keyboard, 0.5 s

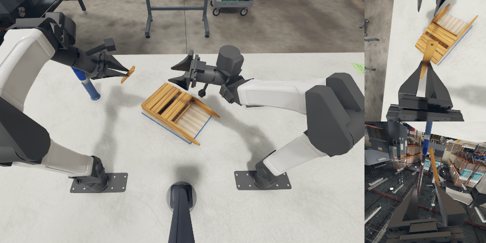R -34 404 465, -98 -2 21, -21 38 -90, 44. L -192 377 445, 56 75 36, -8 47 -88, 15. Camera 1392, 0 84 55, 100 0 0

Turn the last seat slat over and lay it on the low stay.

R> a48 r13 s16 i8 q7 j3 L> d63 r63 s35 i1 e9 l13 x4
